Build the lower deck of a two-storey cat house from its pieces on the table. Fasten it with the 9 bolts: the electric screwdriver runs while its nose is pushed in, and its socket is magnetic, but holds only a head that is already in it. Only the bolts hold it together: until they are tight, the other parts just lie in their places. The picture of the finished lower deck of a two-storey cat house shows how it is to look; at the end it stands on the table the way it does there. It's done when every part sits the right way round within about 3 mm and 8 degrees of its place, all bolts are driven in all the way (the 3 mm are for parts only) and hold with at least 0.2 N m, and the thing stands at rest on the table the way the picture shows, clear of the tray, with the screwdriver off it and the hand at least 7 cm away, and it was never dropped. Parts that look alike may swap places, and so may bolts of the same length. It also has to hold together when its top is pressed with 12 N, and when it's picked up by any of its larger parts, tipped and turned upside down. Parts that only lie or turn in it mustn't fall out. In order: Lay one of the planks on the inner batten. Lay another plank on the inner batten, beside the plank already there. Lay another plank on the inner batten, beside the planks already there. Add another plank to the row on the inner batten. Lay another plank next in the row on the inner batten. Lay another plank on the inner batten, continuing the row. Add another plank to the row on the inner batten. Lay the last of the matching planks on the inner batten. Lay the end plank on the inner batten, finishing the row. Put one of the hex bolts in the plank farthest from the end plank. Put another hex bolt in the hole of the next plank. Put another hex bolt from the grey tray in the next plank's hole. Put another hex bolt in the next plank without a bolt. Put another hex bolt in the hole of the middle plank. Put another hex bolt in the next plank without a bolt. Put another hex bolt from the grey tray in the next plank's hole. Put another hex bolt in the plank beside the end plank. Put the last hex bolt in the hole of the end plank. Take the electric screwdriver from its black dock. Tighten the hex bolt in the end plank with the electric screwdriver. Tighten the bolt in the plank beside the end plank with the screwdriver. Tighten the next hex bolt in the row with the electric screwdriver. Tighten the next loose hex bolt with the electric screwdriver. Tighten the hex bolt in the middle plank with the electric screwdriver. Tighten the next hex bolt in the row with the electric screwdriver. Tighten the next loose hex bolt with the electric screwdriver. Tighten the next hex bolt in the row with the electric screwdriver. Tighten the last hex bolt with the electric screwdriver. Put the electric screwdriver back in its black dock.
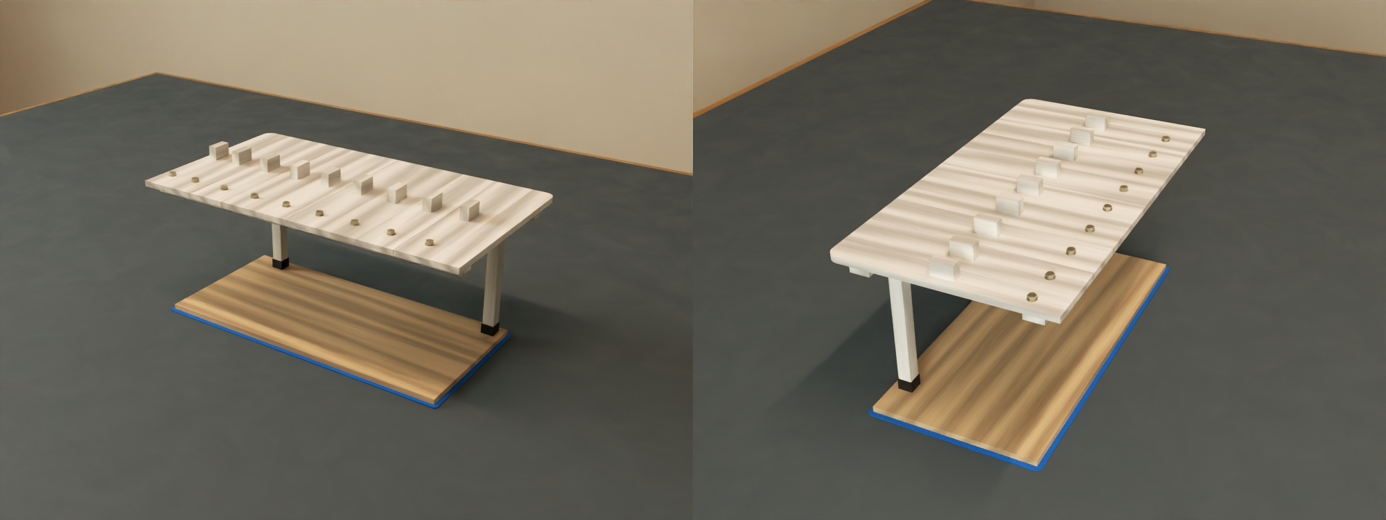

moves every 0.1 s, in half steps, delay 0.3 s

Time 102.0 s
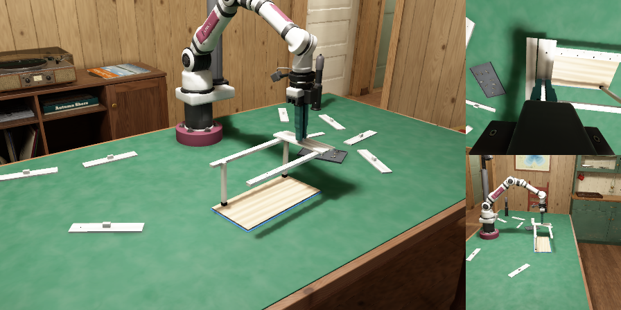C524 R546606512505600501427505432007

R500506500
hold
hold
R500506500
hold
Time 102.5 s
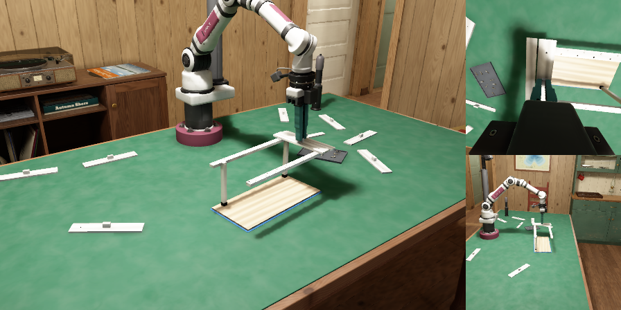C524 R546606512505600501427505432007

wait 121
R500502502
R500498502
R502496502
R502496502
R502500502
R502502502
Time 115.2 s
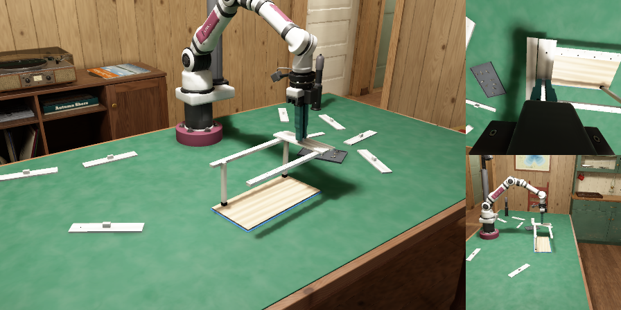C524 R546606512505600501427505432007

hold
R500504500
R500506500
R500506500
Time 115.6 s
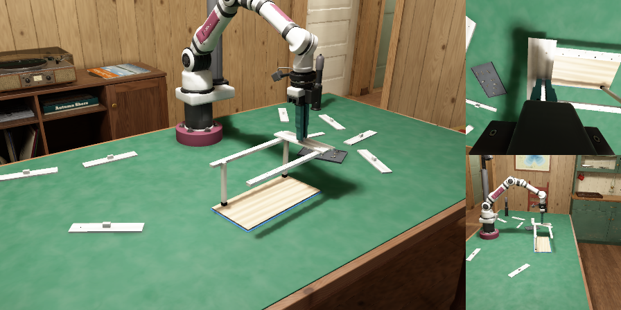C524 R546606513505600501427505432007

hold
hold
hold
hold
hold
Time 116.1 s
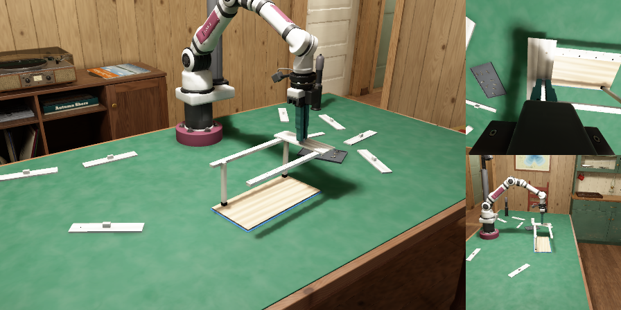C524 R546606513505600501427505432007

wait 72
R500504500500500500514
R500504500500500500513
hold
hold
R500490500
R500470500
R515464508498504502500
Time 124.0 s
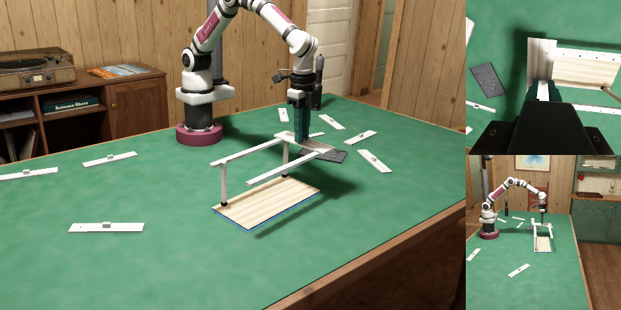C524 R546607513505600501427505432020

R546482529494512505500
R572500546489518507500
R583506555485522508500
R587510557485522506504
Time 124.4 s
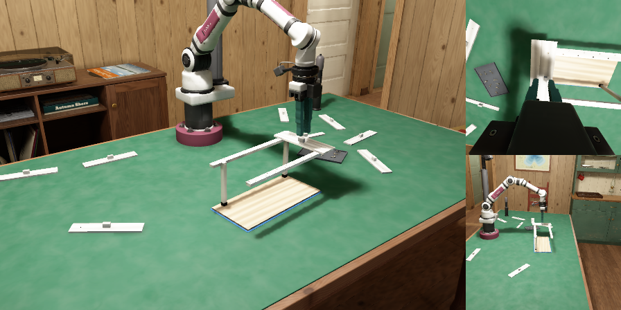C524 R550602515503600499424502435020

R589516555482522502500
R588526553482520498500
R587534555481520496500
R584540553483520492500
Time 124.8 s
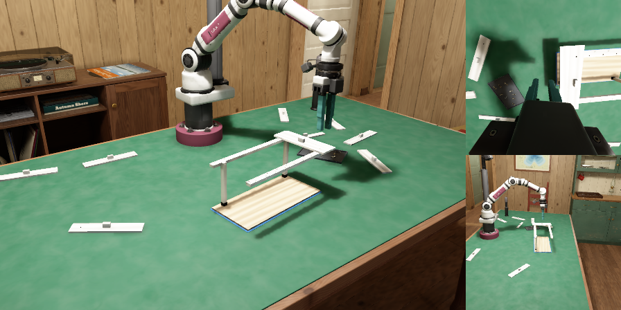C524 R568604527497599488415491448024

R584546551483518490500
R582552549483518488500
R582556549482518486500
R582554547484516484500
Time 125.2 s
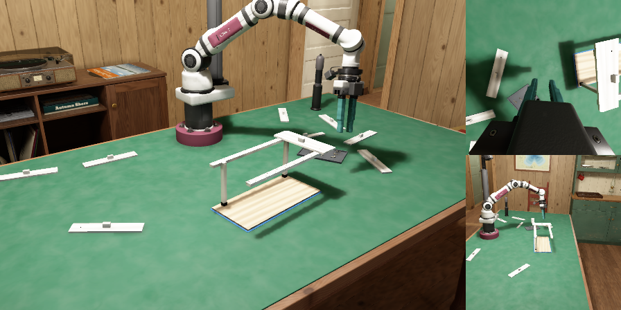C524 R583611536497597477409488460024

R582554547484514482500
R577554544486514481500
R567550539488512481500
R549546527492508485500
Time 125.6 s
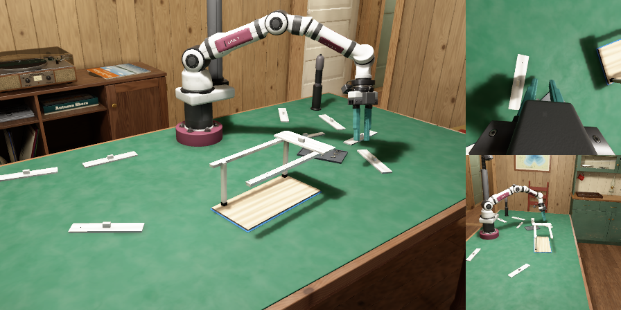C524 R600622546501594465404491474024

R525540511
R508530501
hold
R502504500
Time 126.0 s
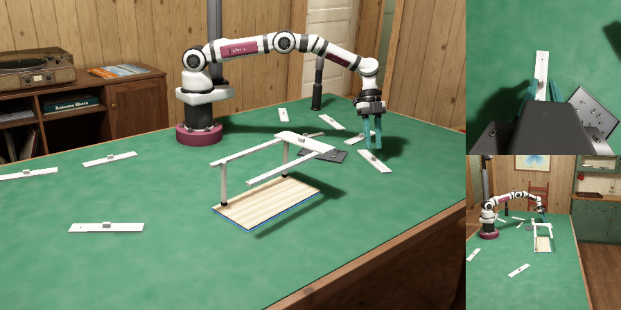C524 R612633553507590457402499482024

hold
hold
hold
hold
hold
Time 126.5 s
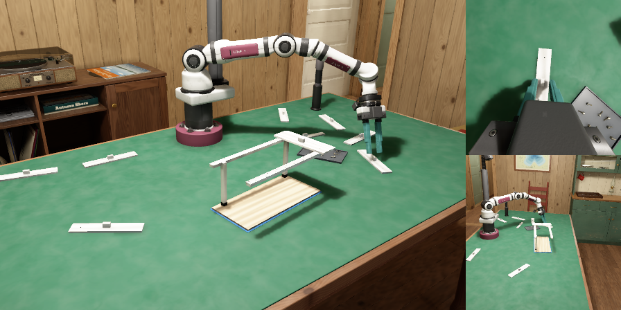C524 R612634553508590458402500482024

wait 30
R500502500
R500512500
R500522500
R502524500
R502518500
hold
hold
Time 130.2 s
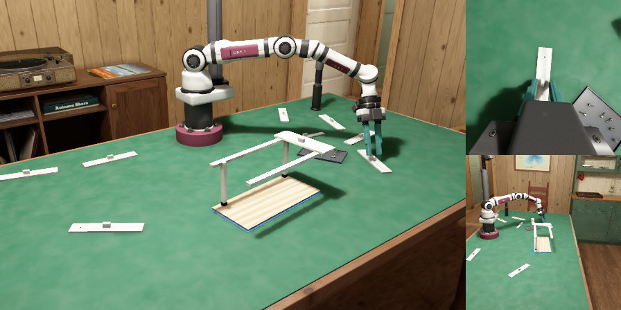C524 R612637553508590458402500482024

hold
R500500500500500500476
hold
hold
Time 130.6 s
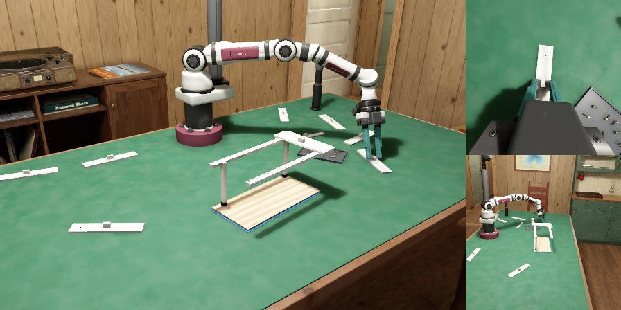C524 R612639553508590458402500482024

hold
hold
hold
hold
